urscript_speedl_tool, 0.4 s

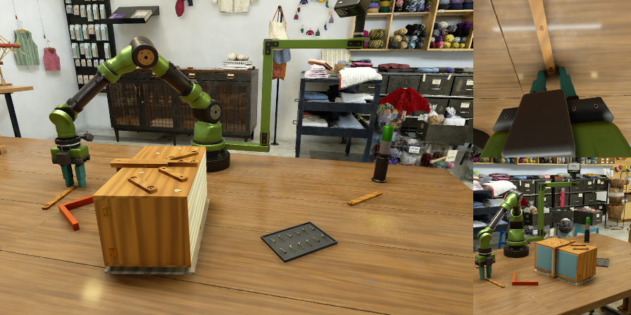R -522 387 855, 0 100 0, -100 0 5, 30. Camera 400, 0 33 95, 100 -1 0

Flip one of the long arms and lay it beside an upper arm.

speedl(in_tool([0.034, 0.001, -0.007, 0.00, 0.00, 0.00]), a=5)
rq_move(175)
